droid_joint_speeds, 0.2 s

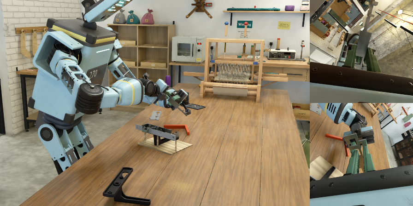R joints 78 44 -76 115 -109 23 -61, 478 -8 249, 33 88 -35, 61 9 79, 11. L joints 49 13 -27 74 -59 73 41, 500 9 216, -9 -98 15, 60 7 79, 23. Torso joints 467. Base. Camera 823 -1683 637, -23 94 -24, 97 24 1

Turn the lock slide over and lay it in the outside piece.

[0.01, 0.00, 0.00, -0.01, 0.07, 0.00, -0.02, 1.00, 0.00, 0.00, 0.00, 0.00, 0.00, 0.00, 0.00, 1.00, 0.000, 0.000, 0.000, 0.00]
